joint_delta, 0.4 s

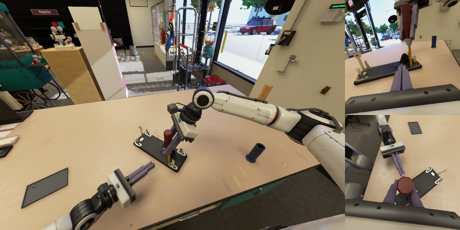R joints 70 44 -71 108 93 -73 -31, 433 -64 157, -1 50 -87, 100 2 0, 30. L joints 23 48 -71 107 -137 -8 -3, 428 9 57, 51 -84 -19, -86 -52 0, 2. Torso joints 352. Base. Head -14 40. Camera 153 -21 572, 75 -19 -64, -25 -97 0

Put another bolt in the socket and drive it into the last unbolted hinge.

R506498504498507492495470 L500500500500500500500499 B500500500
